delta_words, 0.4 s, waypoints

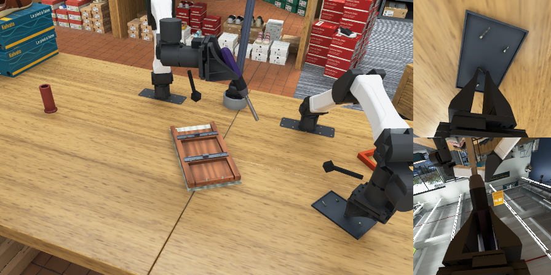R 89 407 848, 98 -5 -19, 19 -1 98, 27. L 409 700 641, -1 100 2, 73 -1 68, 16. Camera 725, 2 59 81, 100 -3 0

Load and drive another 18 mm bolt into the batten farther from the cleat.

R right 0 close 10 L right 1 up 1 ccw 34 close 4
